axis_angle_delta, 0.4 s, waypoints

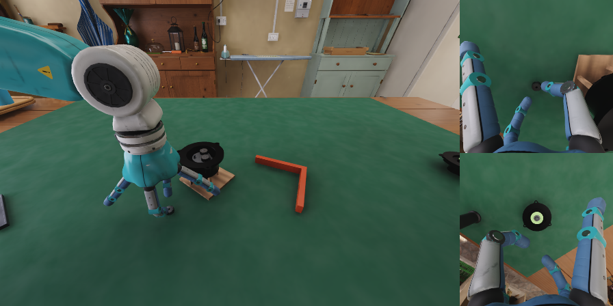R 446 -628 190, -1 0 -100, 0 -100 0, 30, tips 0 -22 112, 92 0 112, 0 21 111, -95 0 110. L 374 105 35, 0 0 -100, 100 6 0, 26, tips 0 20 123, 96 0 109, 0 -19 123, -96 0 108. Base. Head -3 35. Camera 165 -5 287, 82 -5 -58, -6 -100 0

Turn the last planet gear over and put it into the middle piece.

right position: 0.0 0.0 0.0; gripper: 2.9; index: 0.3 0.0 -0.3; middle: 0.0 0.0 0.0; ring: -0.2 0.0 -0.2
left position: -0.1 0.0 -1.9; rotation: 0.01 0.01 1.00 0.8; gripper: 2.6; thumb: 0.0 -0.1 0.0; index: 0.0 0.0 0.1; middle: 0.0 0.0 0.0; ring: 0.1 0.0 0.0
base: 0.0 0.0 0.0
head: 0.1 0.0
